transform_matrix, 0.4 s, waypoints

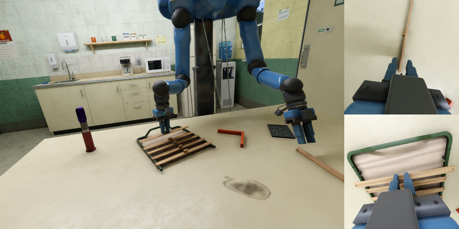R 382 -414 52, 0 0 -100, -32 95 0, 17. L 692 97 63, 50 -5 -86, -9 -100 1, 28. Base. Camera 1150 -503 412, -93 16 -33, 20 98 -8
right matrix: -0.949 -0.316 -0.003 0.382 -0.316 0.949 0.004 -0.414 0.001 0.005 -1.000 0.052; gripper: 0.017
left matrix: 0.859 -0.086 0.505 0.692 -0.071 -0.996 -0.049 0.097 0.507 0.006 -0.862 0.063; gripper: 0.028
base: 0.000 0.000 0.000

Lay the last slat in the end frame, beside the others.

right matrix: -0.951 -0.309 0.000 0.381 -0.309 0.951 0.010 -0.415 -0.003 0.009 -1.000 0.031; gripper: 0.000
left matrix: 0.855 -0.095 0.510 0.691 -0.082 -0.995 -0.048 0.092 0.512 0.000 -0.859 0.030
